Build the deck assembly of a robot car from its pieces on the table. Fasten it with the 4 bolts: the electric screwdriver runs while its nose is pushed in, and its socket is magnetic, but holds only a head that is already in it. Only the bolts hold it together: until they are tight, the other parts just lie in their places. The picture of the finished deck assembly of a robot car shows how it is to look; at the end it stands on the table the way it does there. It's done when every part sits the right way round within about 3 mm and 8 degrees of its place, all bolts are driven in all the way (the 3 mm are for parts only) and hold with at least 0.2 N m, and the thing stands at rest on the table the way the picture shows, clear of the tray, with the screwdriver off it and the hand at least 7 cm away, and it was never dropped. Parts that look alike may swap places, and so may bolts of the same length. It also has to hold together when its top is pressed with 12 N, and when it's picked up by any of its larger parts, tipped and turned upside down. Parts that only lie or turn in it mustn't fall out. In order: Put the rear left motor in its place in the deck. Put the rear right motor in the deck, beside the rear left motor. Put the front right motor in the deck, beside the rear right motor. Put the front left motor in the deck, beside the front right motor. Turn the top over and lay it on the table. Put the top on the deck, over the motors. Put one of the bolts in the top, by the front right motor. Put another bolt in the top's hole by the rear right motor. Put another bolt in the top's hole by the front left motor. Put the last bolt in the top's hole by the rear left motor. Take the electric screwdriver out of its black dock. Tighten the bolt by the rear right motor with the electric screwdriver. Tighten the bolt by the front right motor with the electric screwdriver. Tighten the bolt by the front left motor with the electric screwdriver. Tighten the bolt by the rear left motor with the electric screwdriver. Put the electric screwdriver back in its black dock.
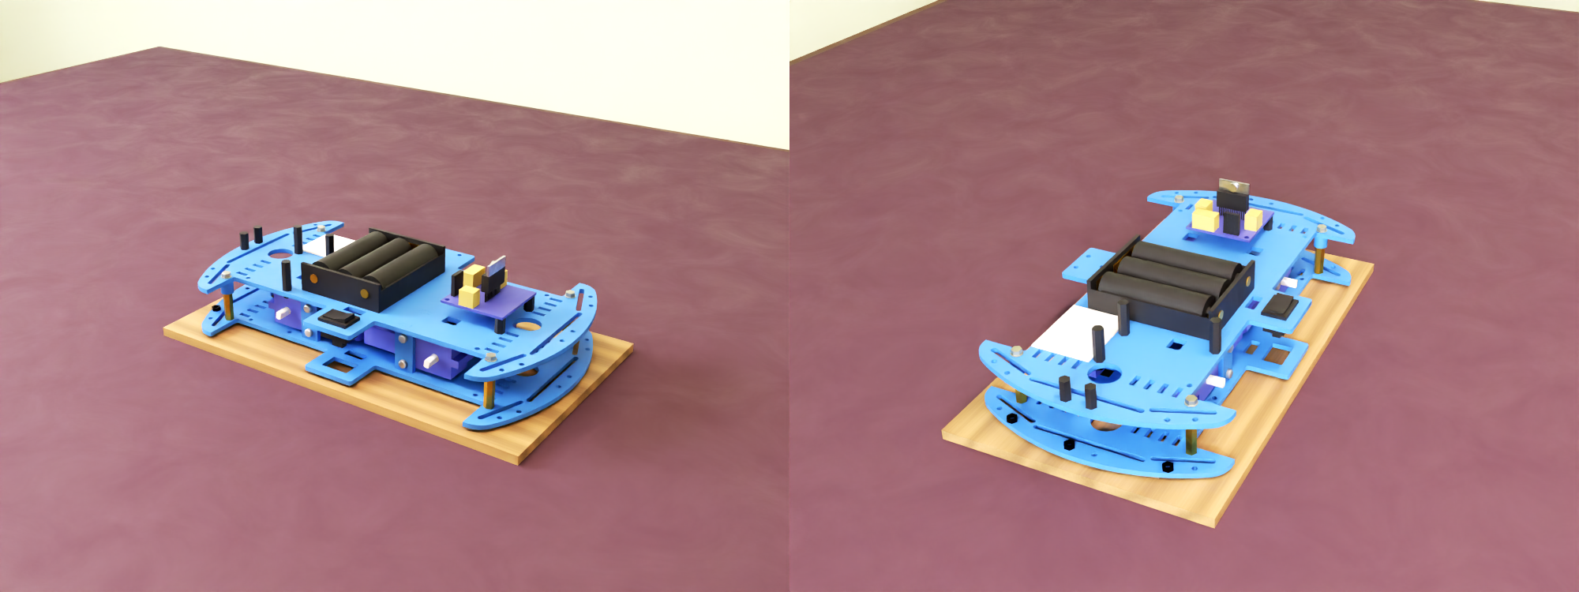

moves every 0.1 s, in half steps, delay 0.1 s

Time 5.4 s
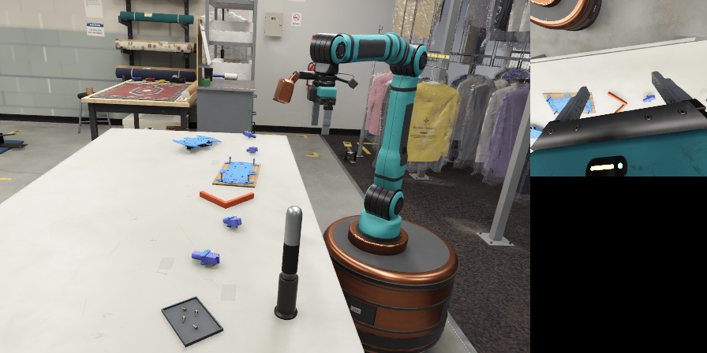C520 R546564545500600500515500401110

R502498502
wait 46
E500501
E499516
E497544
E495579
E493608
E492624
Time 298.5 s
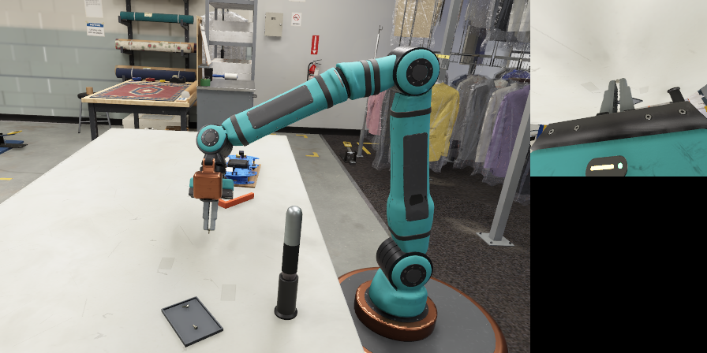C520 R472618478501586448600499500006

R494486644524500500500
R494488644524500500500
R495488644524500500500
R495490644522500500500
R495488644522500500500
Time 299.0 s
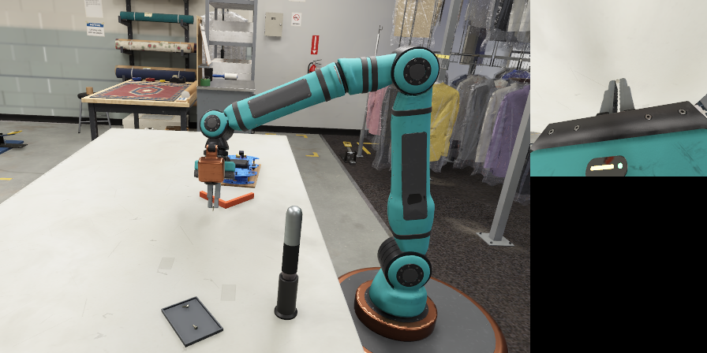C520 R471615507501592462600499499006

R495490646522502500500
R495490646524502500500
R493490646524500500500
R494490644524500500500
R494492644524500500500
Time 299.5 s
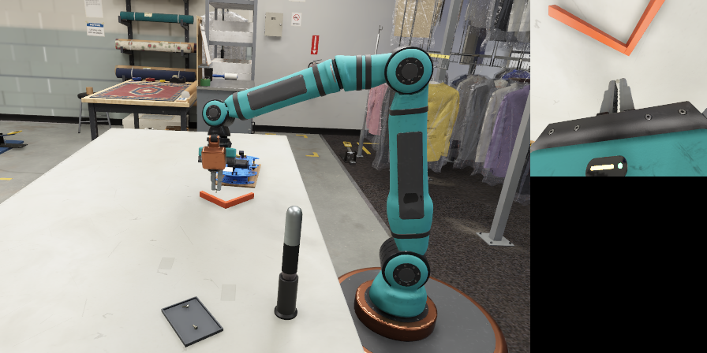C520 R469614536500597475600499498006

R494492644524500500500
R496490646524500500500
R494490646524500502500
R496492646526502502500
R496496642526502502500
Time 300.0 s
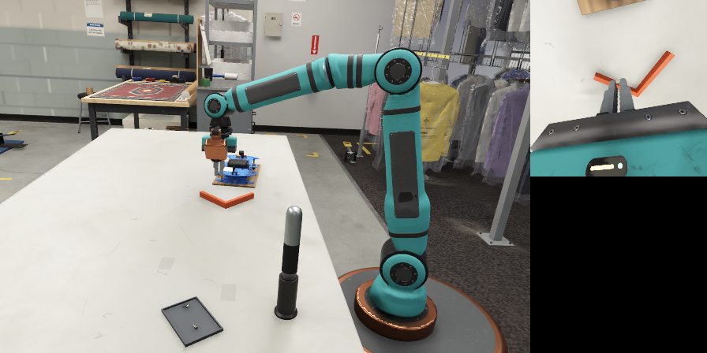C520 R468612565501600490600499498006

R495500636526502499500
R495506620524500499500
R494514594520500499500
R498516564
R499516534508500502500
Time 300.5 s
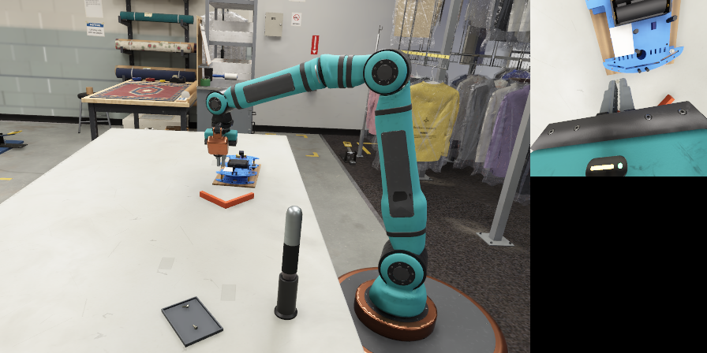C520 R467613591501600506600500497006

R500514516
R500514504
R502510500
R502506500
hold
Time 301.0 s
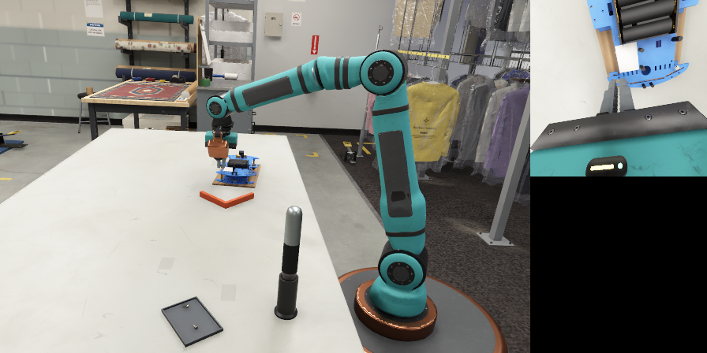C520 R467616595500600510600500497006

hold
R502498498
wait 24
R502502498502500500500
R502504498504500500500
R502506498
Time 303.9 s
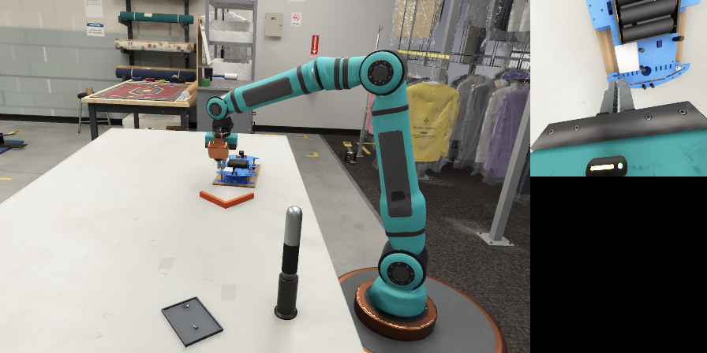C520 R467617595500600510600500497006

R502504498
R502504500
hold
R504502500
hold
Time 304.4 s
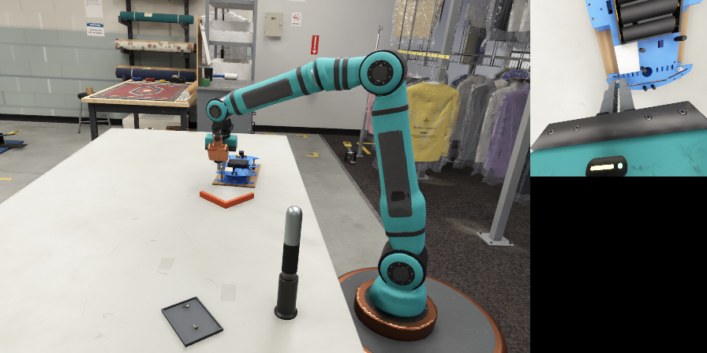C520 R467619595500599511600500497006

R506498498
hold
R504498500
hold
hold
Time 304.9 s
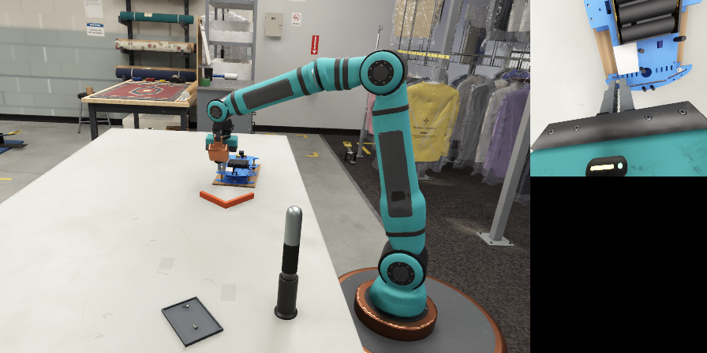C520 R467619595500599511600500497006

R500498500
hold
R500498502504500500500
R500498500510500500500
R502498500518500500500
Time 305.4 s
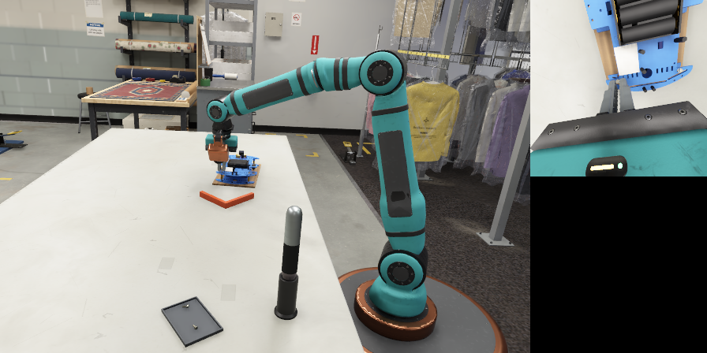C520 R467619596500599512600500497006

R502500496524500499500
R502500496524500499500
hold
hold
hold
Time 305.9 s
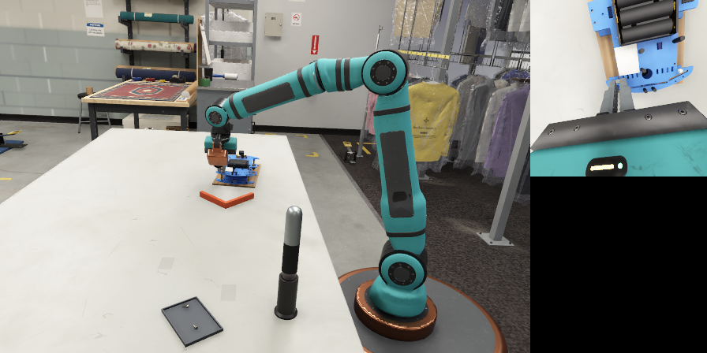C520 R467620596501597525600500497006

hold
hold
hold
hold
hold
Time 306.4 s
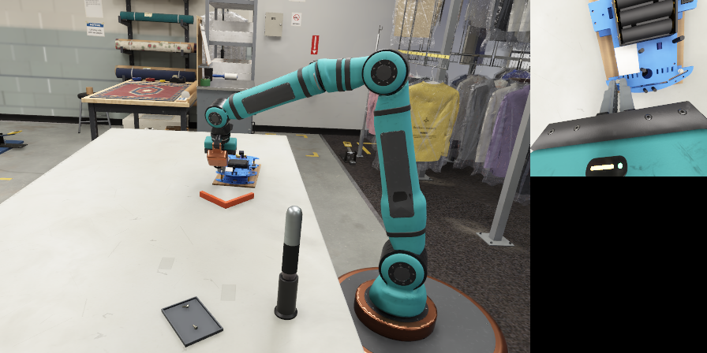C520 R467620596501597526600500497006

hold
hold
hold
hold
R504498498506500500500
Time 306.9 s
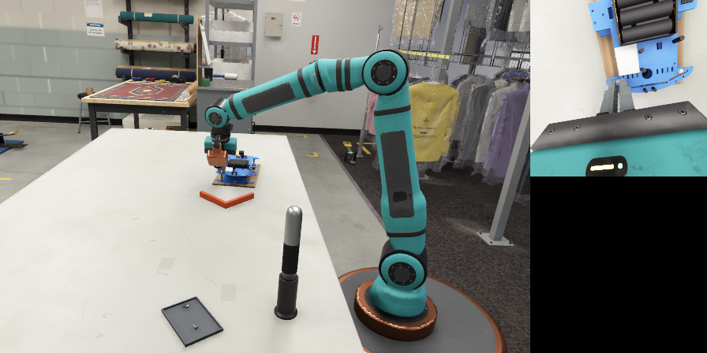C520 R467620596501597526600500497006

R504500498512500500500
R502500496512500500500
R502502498
R502500498504500500500
R502500498502500500515
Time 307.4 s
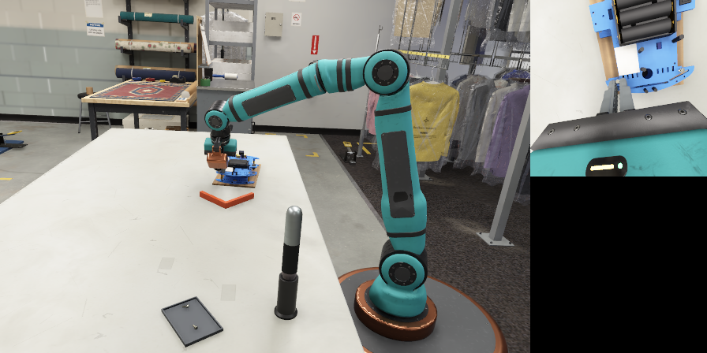C520 R467620595501595531600500497006

R502498498502500500507
hold
hold
hold
hold
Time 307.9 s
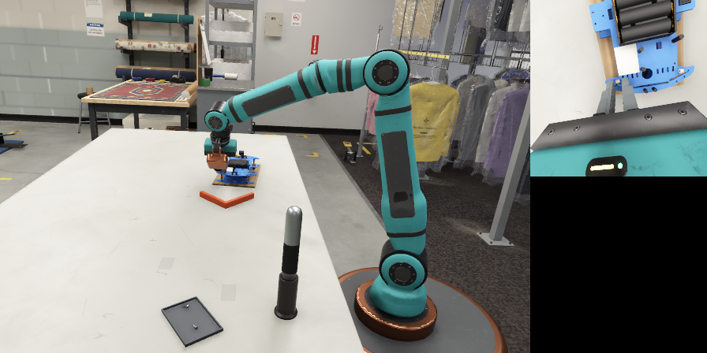C520 R467620595501595532600500497013

hold
hold
hold
hold
hold
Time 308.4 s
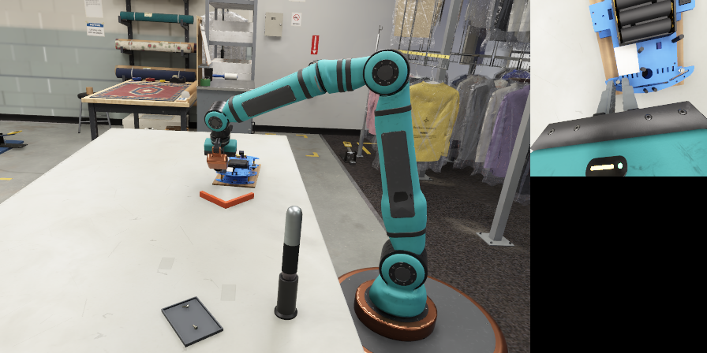C520 R467620595501595532600500497013

hold
hold
hold
hold
hold
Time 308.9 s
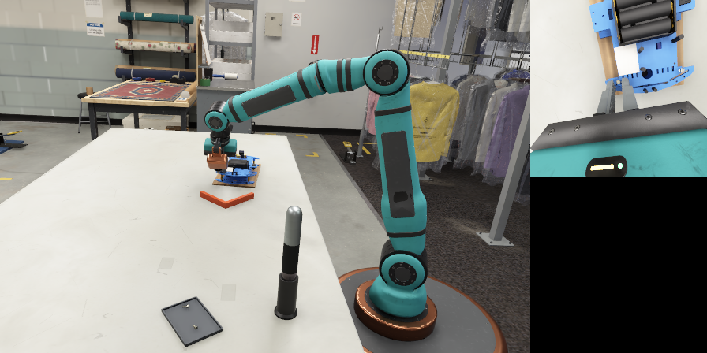C520 R467620595501595532600500497013

hold
hold
hold
hold
hold
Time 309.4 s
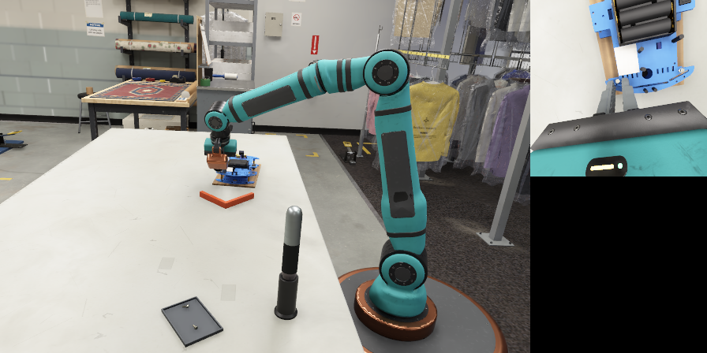C520 R467620595501595532600500497013

hold
hold
hold
hold
hold
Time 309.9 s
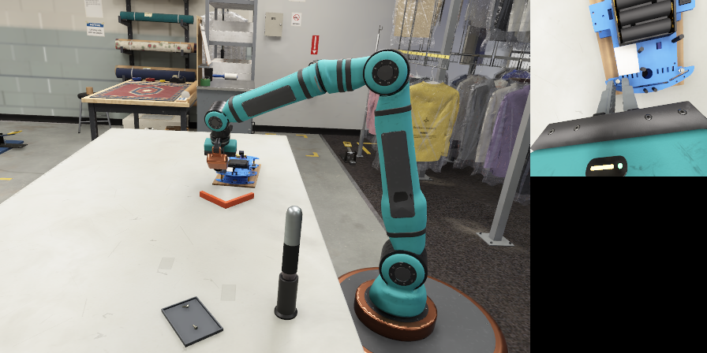C520 R467620595501595532600500497013

hold
hold
hold
hold
hold
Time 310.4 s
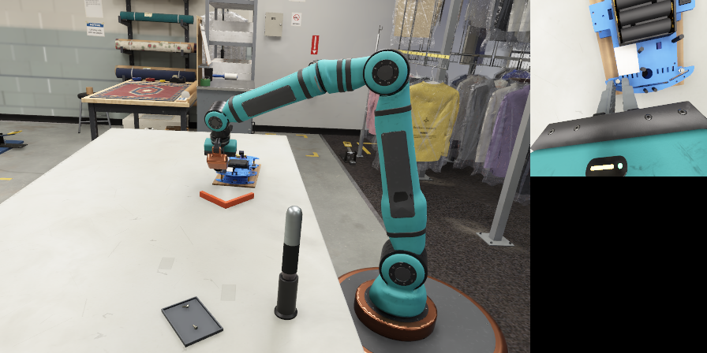C520 R467620595501595532600500497013

hold
hold
hold
hold
hold
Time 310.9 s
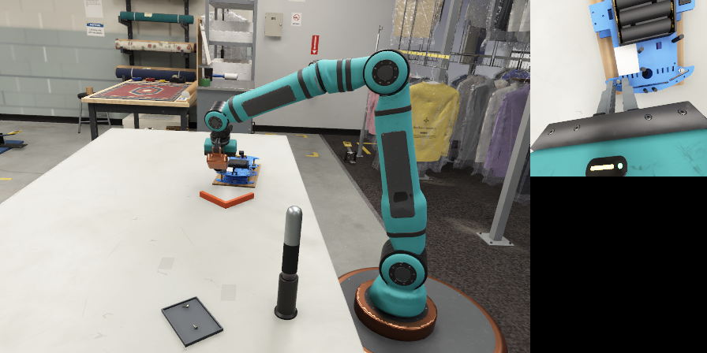C520 R467620595501595532600500497013

hold
hold
hold
hold
hold
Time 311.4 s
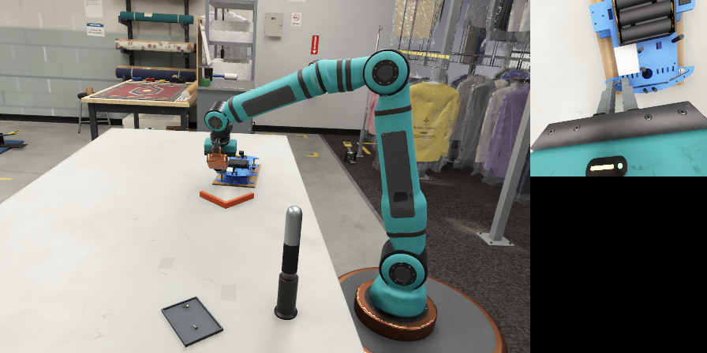C520 R467620595501595532600500497013

hold
hold
hold
hold
hold
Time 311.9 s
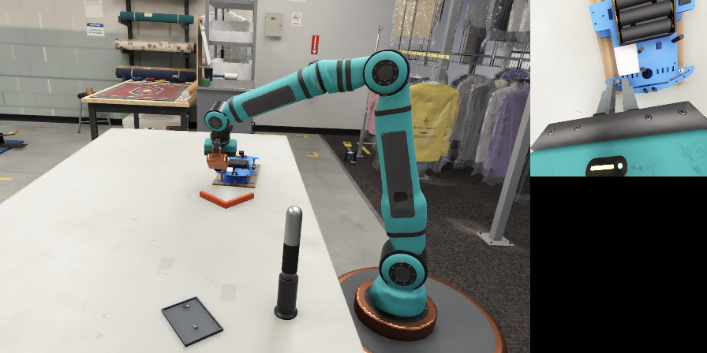C520 R467620595501595532600500497013

hold
hold
hold
hold
hold
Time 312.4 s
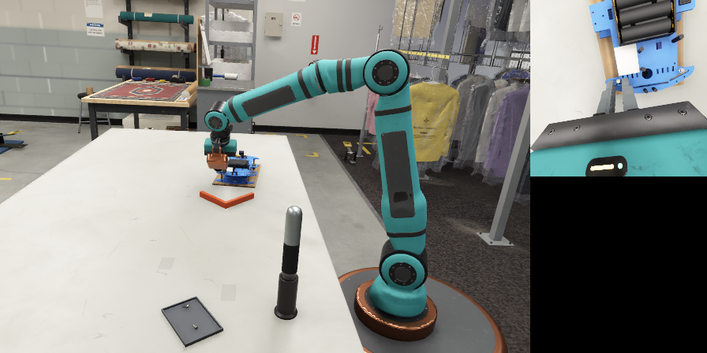C520 R467620595501595532600500497013

hold
hold
hold
hold
hold
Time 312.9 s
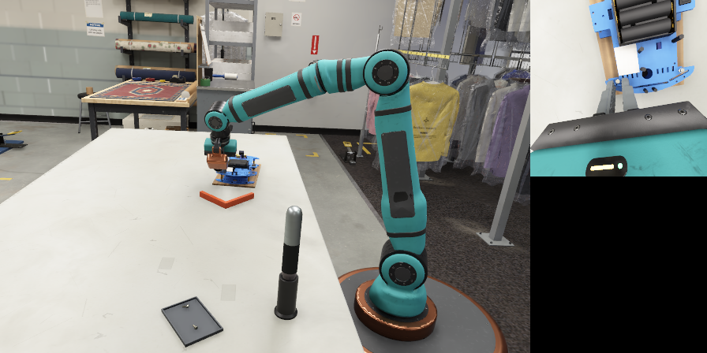C520 R467620595501595532600500497013

hold
hold
hold
hold
hold
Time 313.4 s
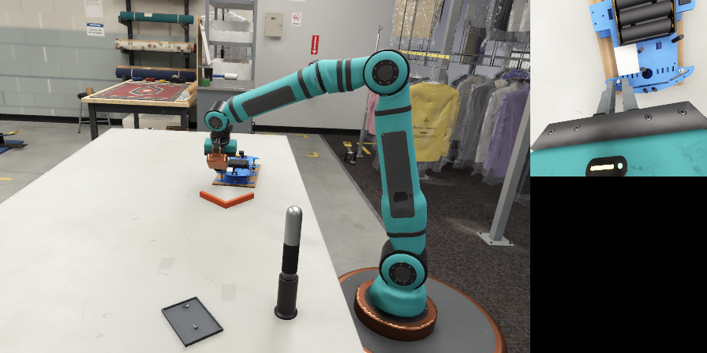C520 R467620595501595532600500497013

hold
hold
hold
hold
hold
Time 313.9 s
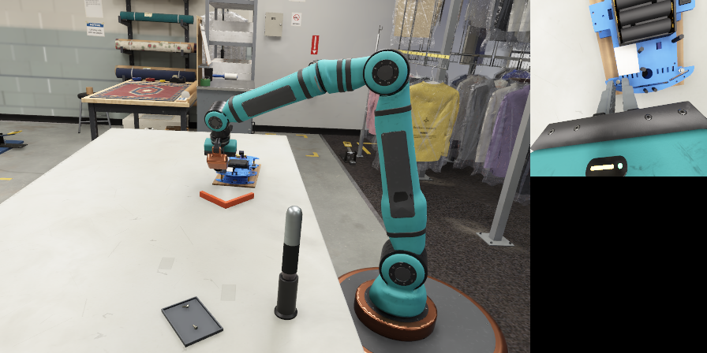C520 R467620595501595532600500497013

hold
hold
hold
hold
hold
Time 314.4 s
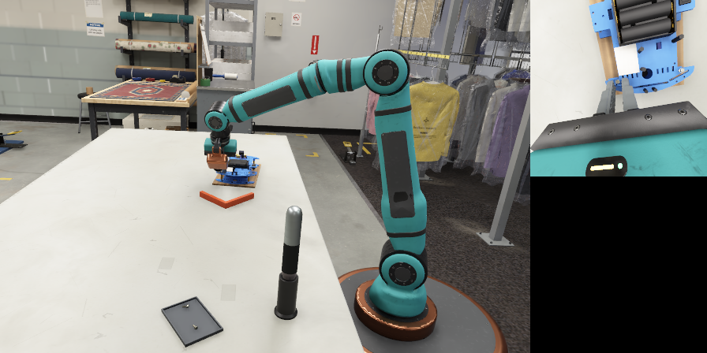C520 R467620595501595532600500497013

hold
hold
hold
hold
hold
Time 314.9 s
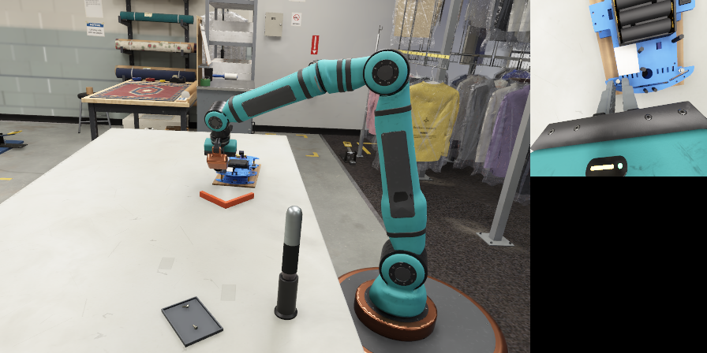C520 R467620595501595532600500497013

hold
hold
hold
hold
hold
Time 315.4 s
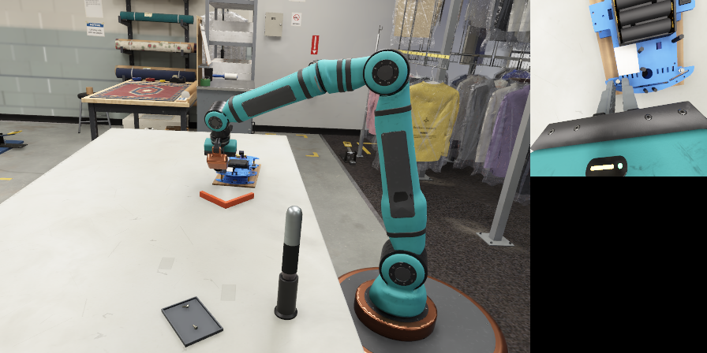C520 R467620595501595532600500497013

hold
hold
hold
hold
hold
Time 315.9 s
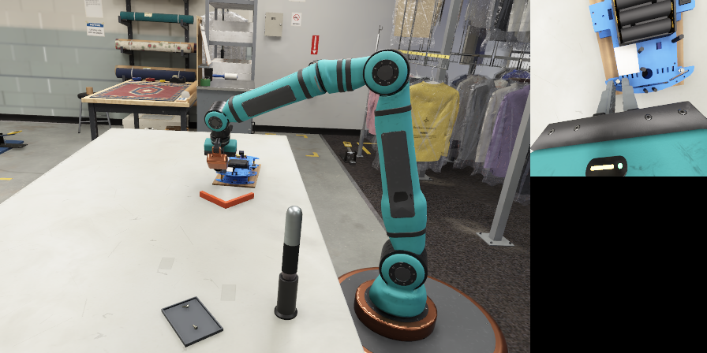C520 R467620595501595532600500497013

hold
hold
hold
hold
hold
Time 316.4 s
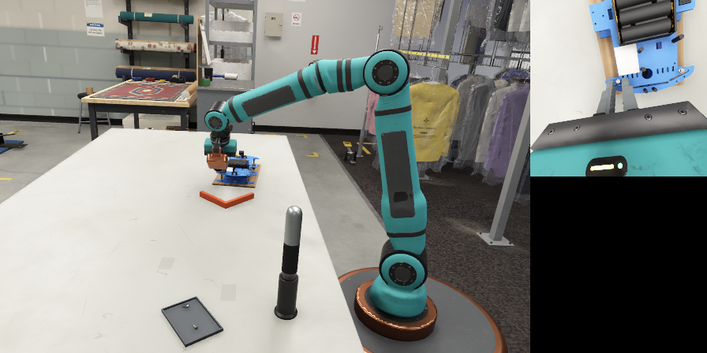C520 R467620595501595532600500497013

hold
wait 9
R502492498
R502480496
R502470484498494500500
R503466456496484498500
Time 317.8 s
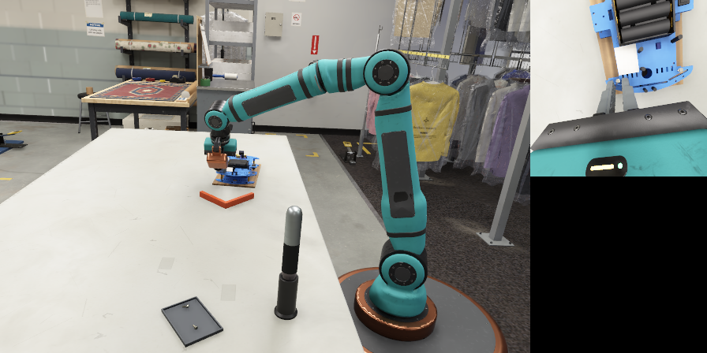C520 R467619595501595532600499497013

R502470424494474494500
R504478392494466492500
R505484374492462490500
R506488362491462491500
R506492359491462493503
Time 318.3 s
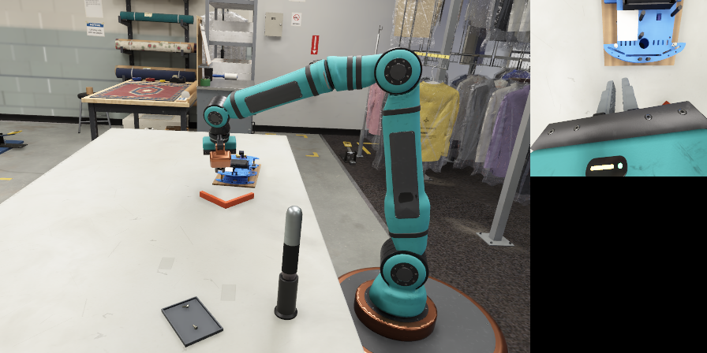C520 R467614578500596528598495517013

R506494356491464492500
R506494355491464494500
R506498353492466493500
R506500355491466495503
R507500355493466495500
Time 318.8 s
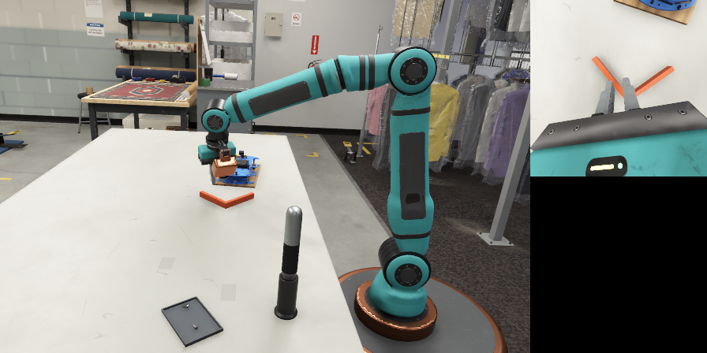C520 R468614549498597523591492541019

R508498355493466497500
R506498355493466496500
R507500354493468496503
R505504354493468496500
R505506354494468495500
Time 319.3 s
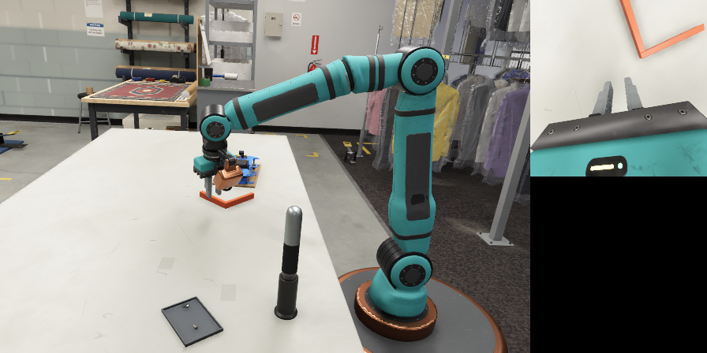C520 R469614520496598519578491561022

R505506354493468496500
R508506354493468496503
R507504353491468497500
R507504354492468497500
R505504357493468498500
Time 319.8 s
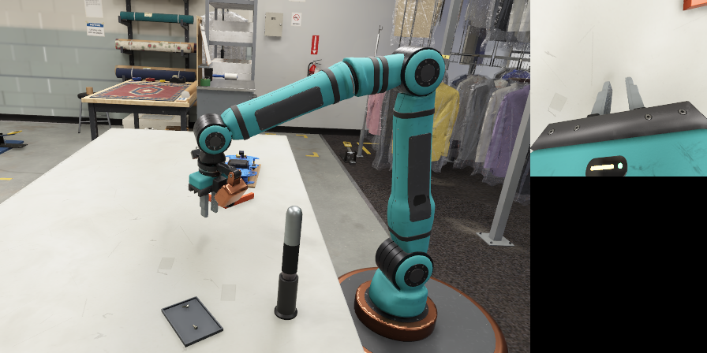C520 R470615491495599514563492577025

R504506358493466498504
R505506357494466499500
R504508358494466499500
R506508356493466499500
R507510355493466499503
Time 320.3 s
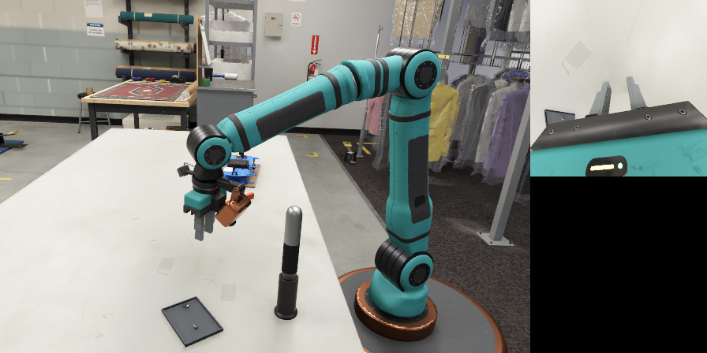C520 R471617462494599510543494590029

R505510355493466499500
R504510357494464500500
R502514358494462500500
R504516366494462500500
R502518381494466501500
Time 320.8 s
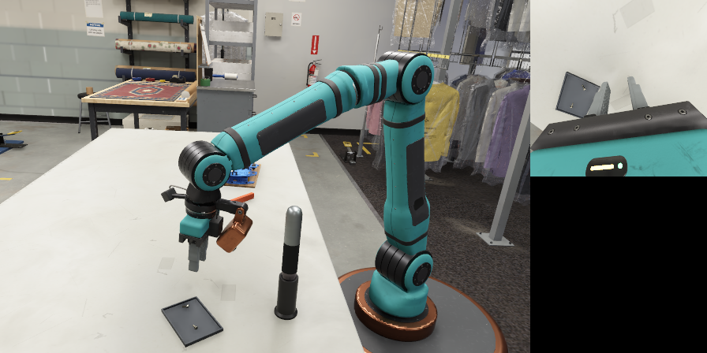C520 R471619433492600505519497598032

R502518402494470501500
R501518427494478501500
R502516452496484500500
R503514470
R502510484
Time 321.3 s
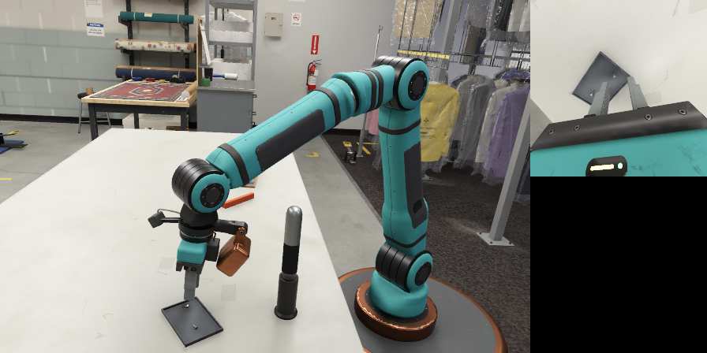C520 R472623416492600501502499600032

hold
hold
R502498502
R502498502
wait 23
R502498502500500500485
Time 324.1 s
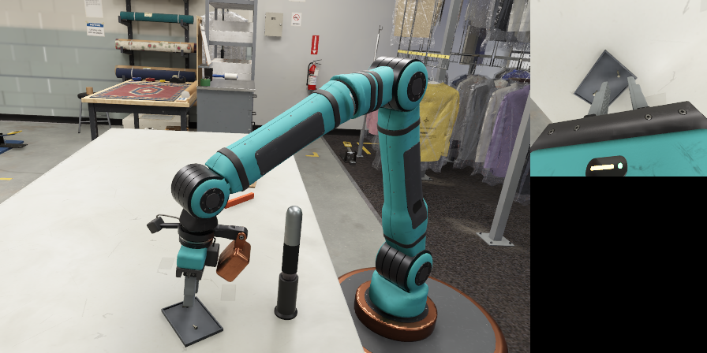C520 R472625415492600500501500600032

R500504502500502500500
R500512504500506500493
R500518504
R500520504
R502518502
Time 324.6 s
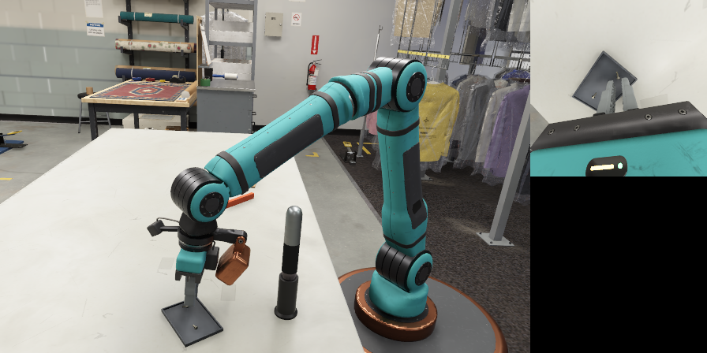C520 R472627415492600501503500600013

R502516502
R502512502
R502510502
hold
hold
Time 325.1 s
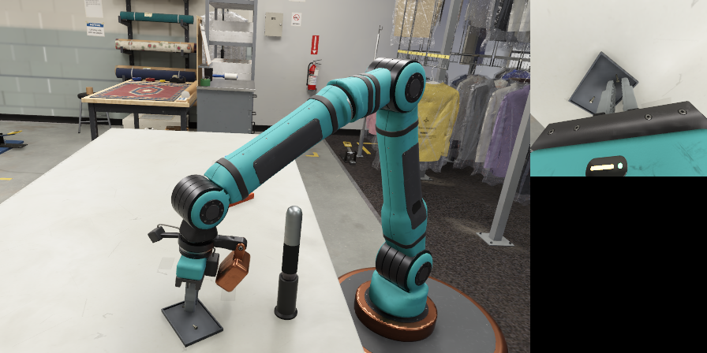C520 R472630415492600501504500600013

hold
R500498502500502502487
hold
hold
hold
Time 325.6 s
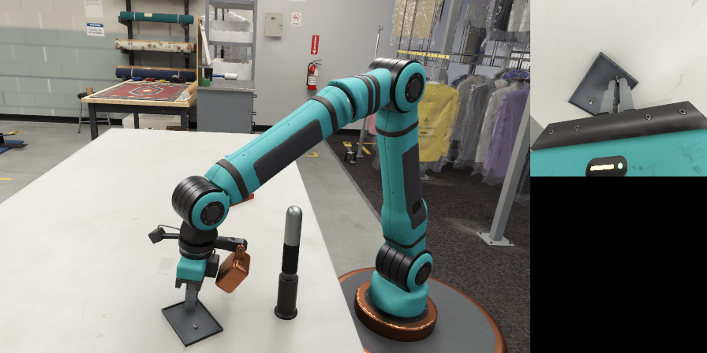C520 R471631415491600501504500600006

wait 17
R502492502
R502482504
R502464510498502500500
R503444522496510502500
R506430540496522506500
R508426560495532510500
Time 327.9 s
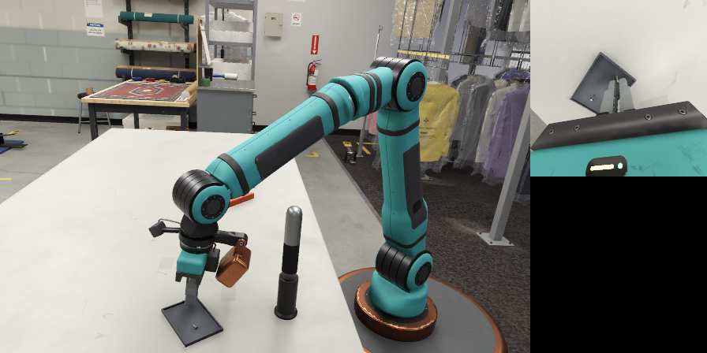C520 R472627416491600500506500600006

R509432575493540513500
R509440590492544513500
R507448598490544512500
R510456607491544513500
R512462612490546514500
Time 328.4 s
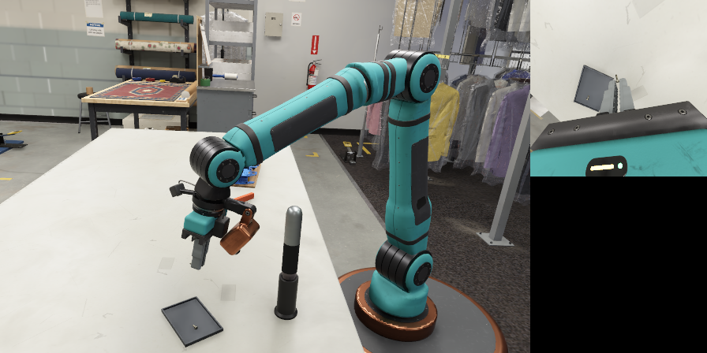C520 R473614431483599498531507595006

R512466616490546513500
R513468620488546512500
R512472624486544512500
R512474626486544511500
R513476629485544513500
